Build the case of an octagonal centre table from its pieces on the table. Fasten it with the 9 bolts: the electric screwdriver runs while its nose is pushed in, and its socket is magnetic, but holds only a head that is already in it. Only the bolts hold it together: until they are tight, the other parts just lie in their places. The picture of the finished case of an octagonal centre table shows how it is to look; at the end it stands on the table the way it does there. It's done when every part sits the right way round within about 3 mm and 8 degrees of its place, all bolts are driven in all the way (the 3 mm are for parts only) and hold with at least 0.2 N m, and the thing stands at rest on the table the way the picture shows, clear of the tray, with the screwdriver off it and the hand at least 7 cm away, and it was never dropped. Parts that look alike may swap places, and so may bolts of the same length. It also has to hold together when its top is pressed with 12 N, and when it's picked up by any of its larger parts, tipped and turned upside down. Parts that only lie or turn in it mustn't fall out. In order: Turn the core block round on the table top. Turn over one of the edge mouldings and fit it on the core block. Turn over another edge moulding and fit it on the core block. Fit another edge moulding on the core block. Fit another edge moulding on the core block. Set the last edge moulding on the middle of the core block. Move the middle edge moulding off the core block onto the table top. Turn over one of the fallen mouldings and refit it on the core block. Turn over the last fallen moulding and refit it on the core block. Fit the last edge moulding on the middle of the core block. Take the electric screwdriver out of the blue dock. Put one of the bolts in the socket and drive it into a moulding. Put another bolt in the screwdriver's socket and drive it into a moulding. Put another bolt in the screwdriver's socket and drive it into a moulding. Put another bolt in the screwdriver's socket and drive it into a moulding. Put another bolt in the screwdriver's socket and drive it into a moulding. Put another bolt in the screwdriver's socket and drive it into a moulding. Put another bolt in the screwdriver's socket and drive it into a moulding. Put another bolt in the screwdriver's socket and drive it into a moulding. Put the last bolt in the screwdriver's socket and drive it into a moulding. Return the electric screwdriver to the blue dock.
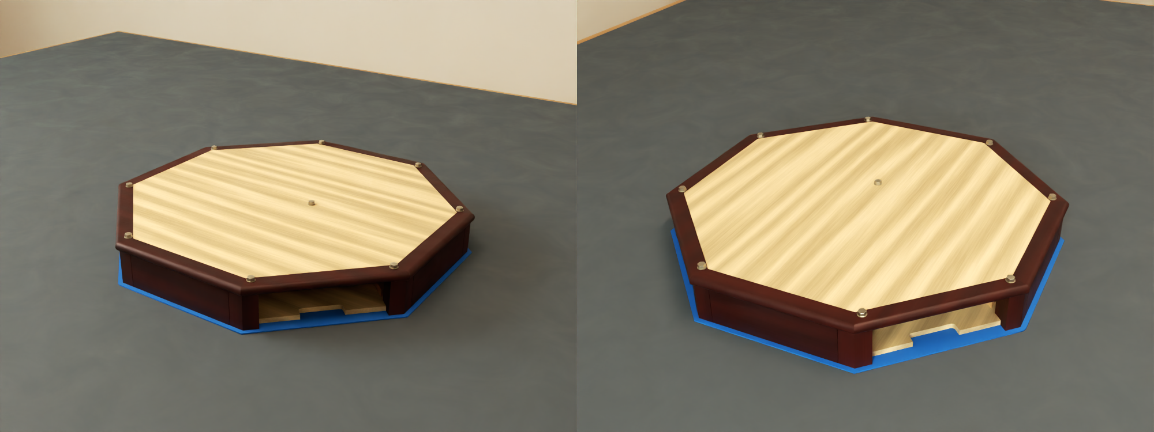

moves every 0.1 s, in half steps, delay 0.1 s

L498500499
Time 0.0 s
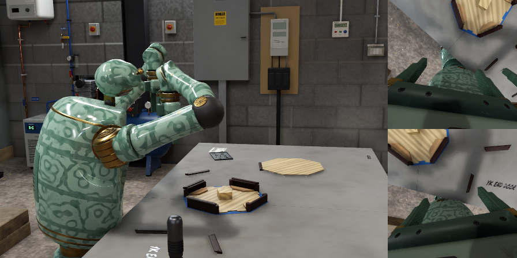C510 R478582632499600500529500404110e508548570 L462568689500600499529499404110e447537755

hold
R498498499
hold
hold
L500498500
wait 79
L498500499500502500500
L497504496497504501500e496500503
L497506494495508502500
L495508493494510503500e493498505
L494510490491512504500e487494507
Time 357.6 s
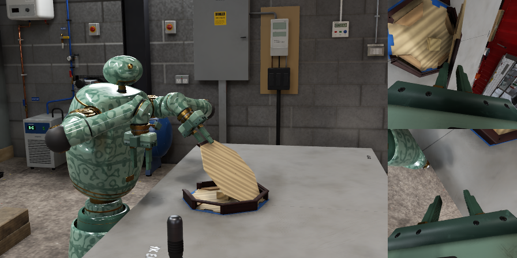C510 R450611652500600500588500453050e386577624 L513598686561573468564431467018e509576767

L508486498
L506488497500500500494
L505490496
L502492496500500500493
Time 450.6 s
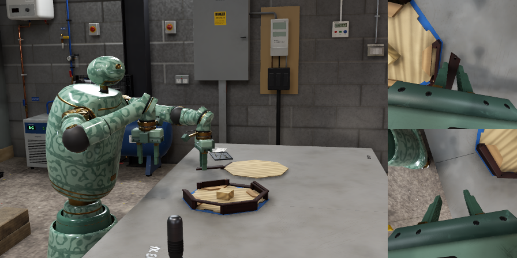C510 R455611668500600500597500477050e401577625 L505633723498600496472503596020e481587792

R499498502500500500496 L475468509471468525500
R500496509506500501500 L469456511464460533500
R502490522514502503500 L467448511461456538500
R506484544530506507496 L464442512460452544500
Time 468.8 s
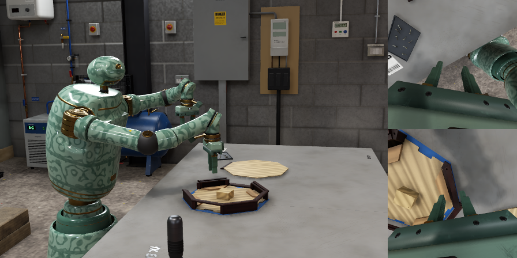C510 R516631713501600501471499596034e454592677 L488611814500600499415499447043e459576877

R498486499
hold
hold
hold
hold
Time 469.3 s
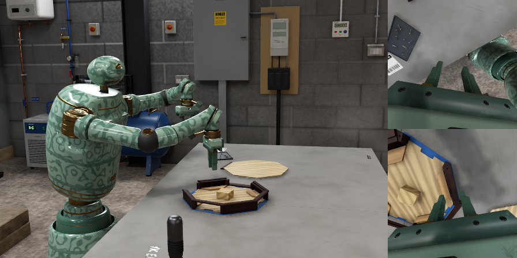C510 R516630713501600501471499596034e454591677 L488611814500600499415499447043e459576877

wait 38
B501500500
B503500500
B506500500
B508499500
B509499500
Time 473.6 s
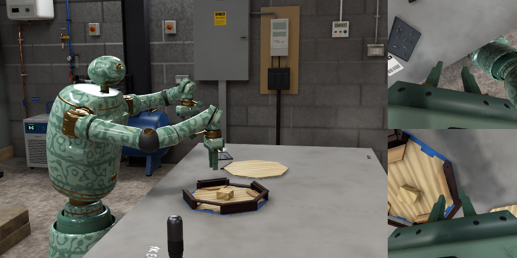C510 R517630713501600501471499596034e456591677 L490611814500600499415500447043e461576877

B510499500
B512499500
B515499500
B516499500
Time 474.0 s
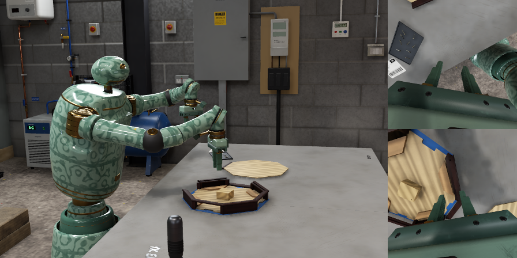C510 R522630711501600501471499596034e461591675 L495611812500600499415500447043e466576875

B517499500
R497498501 B518499500
B519499500
B520499501
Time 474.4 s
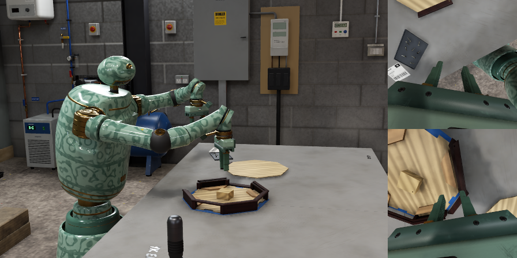C510 R530630709501600501471499596034e469591673 L503611810500600499415500447043e473576873

B521499501
B521499500
B521498500
B521498500
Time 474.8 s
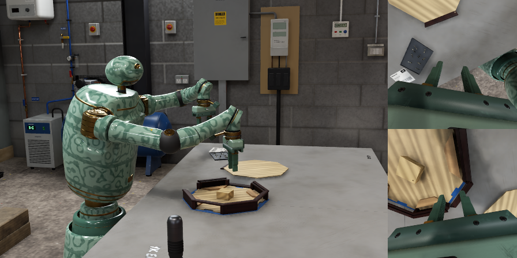C510 R538630707501600501471499596034e478591670 L511611808500600499415499447043e482576870

B521499500
B521499500
B521499500
B520499500
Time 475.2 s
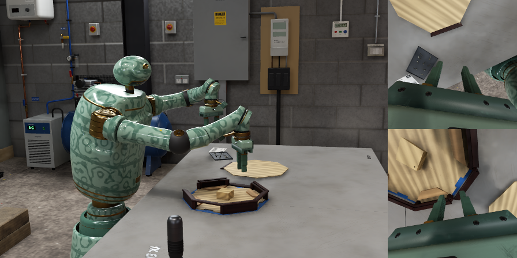C510 R547630704501600501471499596034e487591668 L520611805500600499415499447043e491576868

B519499500
B518499500
B517499500
B515499500
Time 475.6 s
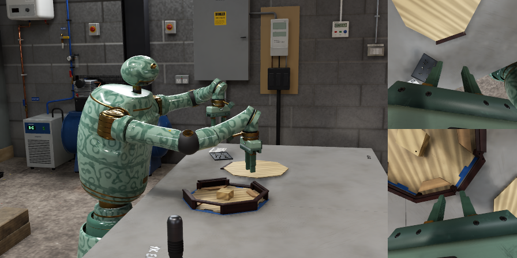C510 R556630702501600501471499596034e494591665 L529611802500600499415499447043e499576866

B514499500
B512499500
B511499500
B509499500
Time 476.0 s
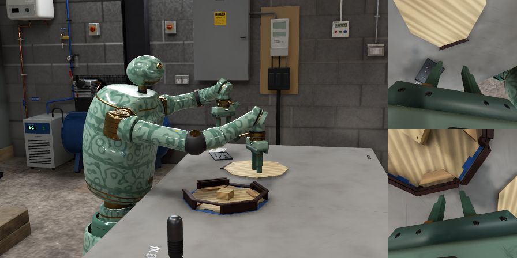C510 R561630700501600501471499596034e500591664 L533611801500600499415499447043e504576864

B507499500
B505500500
hold
hold
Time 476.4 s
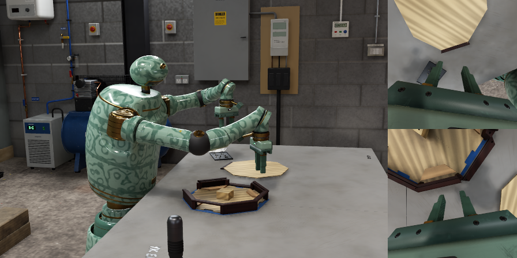C510 R563630699501600501471499596034e502591663 L536611800500600499415499447043e506576863

hold
hold
hold
hold
hold
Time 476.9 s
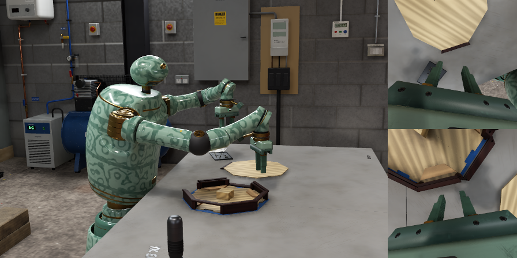C510 R563630699501600501471499596034e502591663 L536611800500600499415499447043e506576863

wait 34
R496498498 L499500497500500500507
R489496492500502500500 L499502488500498500500
R476492482500504500500 L502504476500496500500
R455486469500506500500 L503508456500492500500
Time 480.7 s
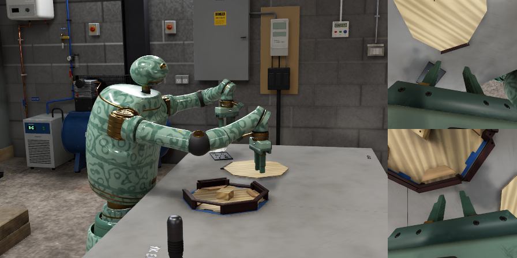C510 R561629698501600501473499596034e500591659 L536612797500600499416499446050e508576861

R440482456500510500500 L507512438500488500500
R427480447499512502500 L508516422500486500500
R421476444501512503500 L506518413500484500500
R421474444501512503500 L507518411501484498500
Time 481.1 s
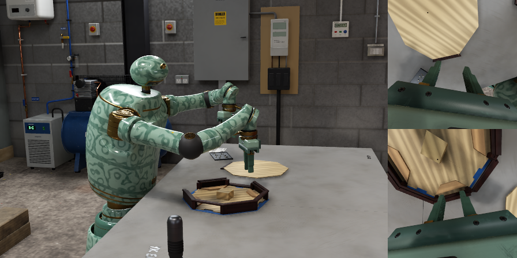C510 R546625687502600501480500598034e491589642 L538616781499600500422499437050e519576849

R422474442501512503500 L508518409499484497500
R421474441500512504500 L510518410498484499500
R421472441498512504500 L512518411498482499500e535512419
R421472439499514502500 L512518411498482499500
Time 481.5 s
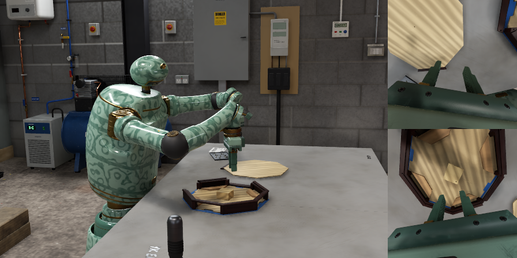C510 R527619672501600500491500600034e478584626 L541620759499600500432499427050e528577832

R423474440501514503500 L509518412498484499500
R420476443500512504500 L509516412498484499500
R420476445500512504500 L512516411498484499500
R427478449499512502500 L510516410498484499500e509512412
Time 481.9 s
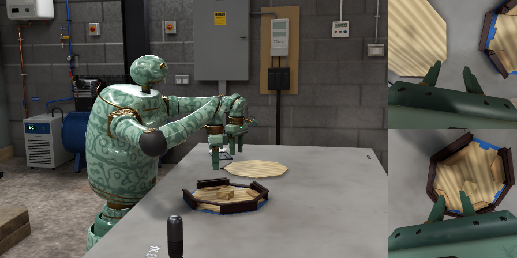C510 R513614661500600500499500600034e460579615 L543624742499600500440499420050e533577813

R441482457499510502500 L510518410499484497500
R457488470 L509520412499484497500
R473492483501504503500 L509524421498486499500
R488496493 L508528436498488499500
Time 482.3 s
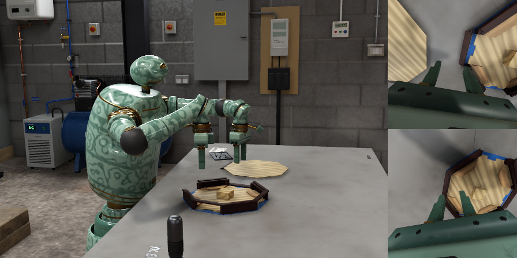C510 R503612654500600500505500600034e449577611 L546629721499600500451500413050e532580794

R496498498 L506532455498490499500
L503534474
L501534489498498499500
L499526497
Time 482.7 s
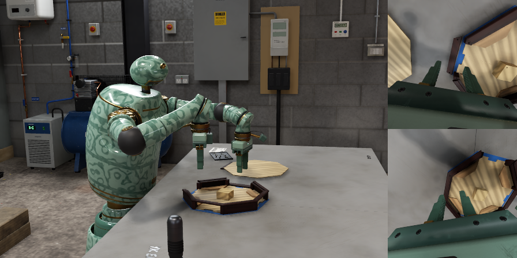C510 R503612654499600500505500600034e448577611 L547636716499600500455499411050e531584787

L498516499
L499506502
hold
hold
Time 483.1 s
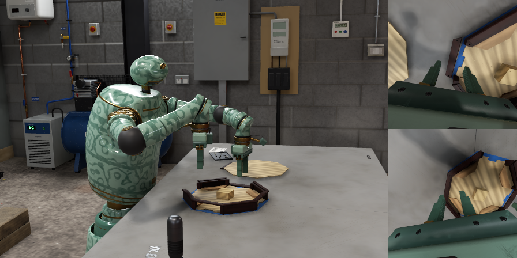C510 R503612654499600500505500600034e448577611 L546638716499600500455499411050e531586787

hold
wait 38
L498498499500500500481
L498504499
L498514499
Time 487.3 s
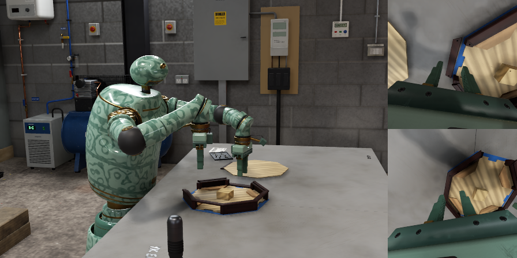C510 R503612654499600500505500600034e448577611 L546639716499600500455499411031e531586787

L498526499
L499534497500498500500
L498536499
L497534501e496530503
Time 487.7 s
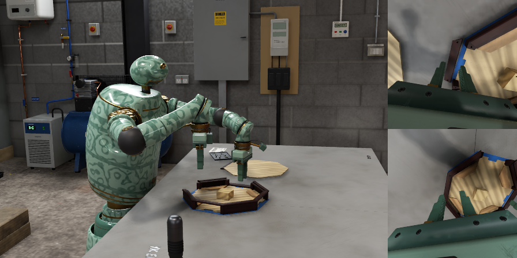C510 R503612654499600500505500600034e448577611 L546647716499600500455499410031e530590786

L499528502499500497500
L499520502
L499510502
L499506502
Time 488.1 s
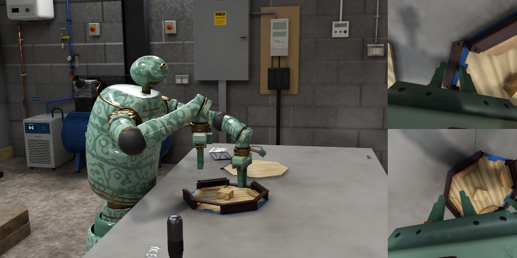C510 R503612654499600500505500600034e449577611 L546650716500600500455500411031e530594786

L502504505
L502502508
L505500512
L504500514
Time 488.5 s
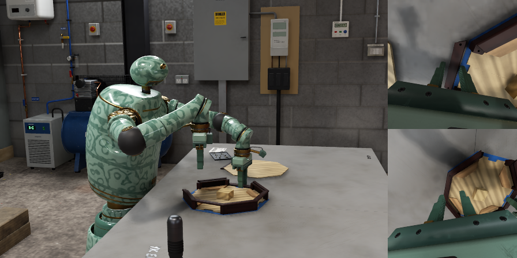C510 R503612654499600500505500600034e449577611 L547651717500600499455499410031e530595788

L506500515
L506500515
L506500515
L503500511
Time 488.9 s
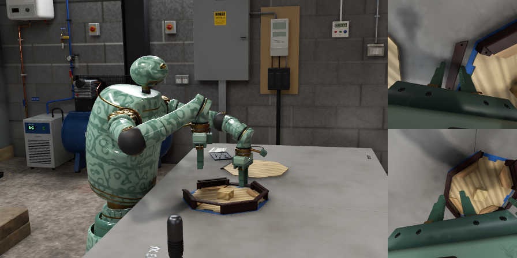C510 R503612654499600500505500600034e449577611 L548651720500600499455499410031e530595791

L502498505
hold
hold
hold
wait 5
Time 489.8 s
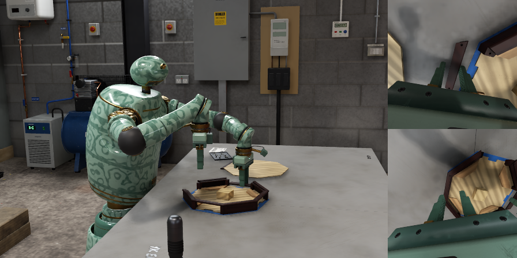C510 R503612654499600500505500600034e449577611 L549651721500600499455500410031e530595791

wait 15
L500500500
L499498497
L502498492
L506498489
L510498490
L516498488
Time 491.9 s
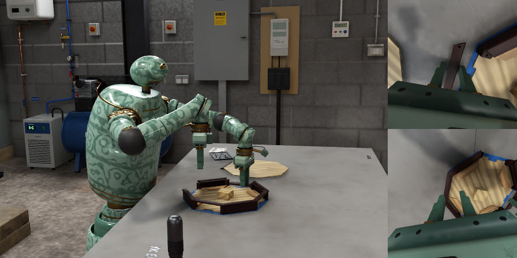C510 R503612654499600500505500600034e449577611 L550651719500600500455500410031e530595788

L518498487
L517498489
L513500493
L508502498
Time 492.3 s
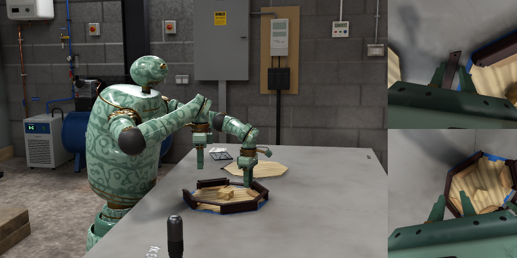C510 R503612654499600500505500600034e449577611 L554651716500600500455500410031e529594785

L504502497
hold
hold
hold
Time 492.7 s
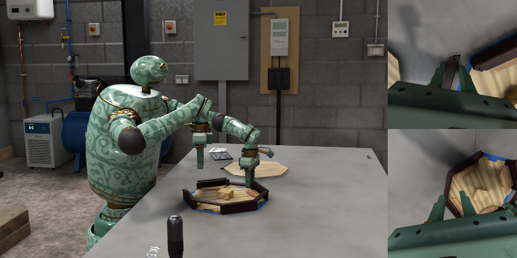C510 R503612654499600500505500600034e449577611 L554651716500600499455499410031e529595784

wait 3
L499500502500500500497
hold
hold
L500500500500500500497
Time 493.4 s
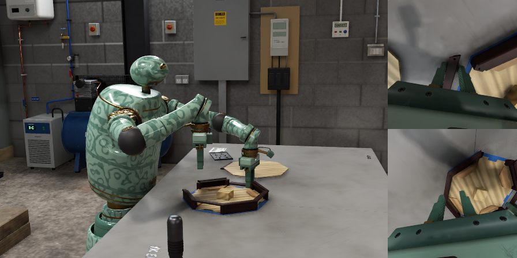C510 R503612654499600500505500600034e449577611 L554651716500600500455500410028e529595784

hold
L500500500500500500497
hold
L498498499500500500497
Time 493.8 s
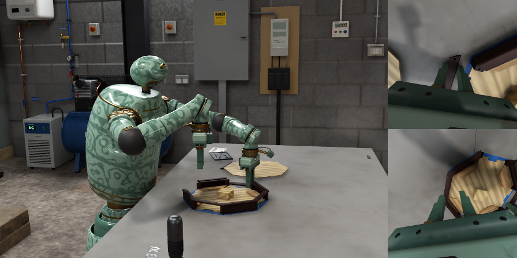C510 R503612654499600500505500600034e449577611 L554651716500600500455500410022e529594784

hold
hold
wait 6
L499498502
L500492504
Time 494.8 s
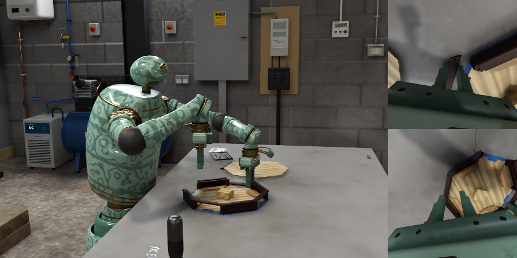C510 R503612654499600500505500600034e449577611 L554651716500600500455500410021e529594784

L502482505
L501470503
L501456503
L501448503
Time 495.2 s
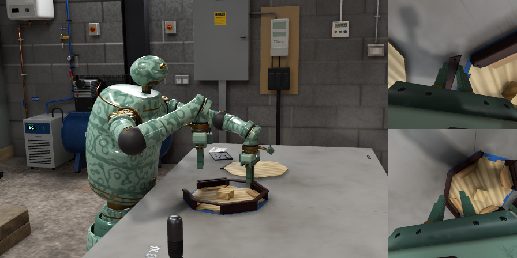C510 R503612654499600500505500600034e449577611 L555644717500600500455500410021e530591785

L499446502
L498452504
L499464502
L500480500
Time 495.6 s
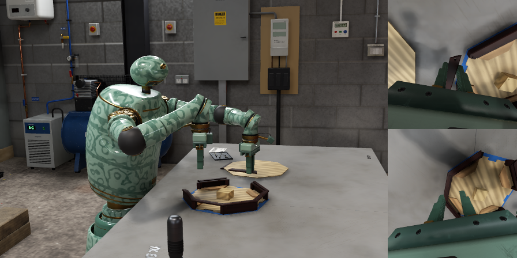C510 R503612654499600500505500600034e449577611 L555635717500600500455500410021e531585786

L498490499
hold
hold
L499500502
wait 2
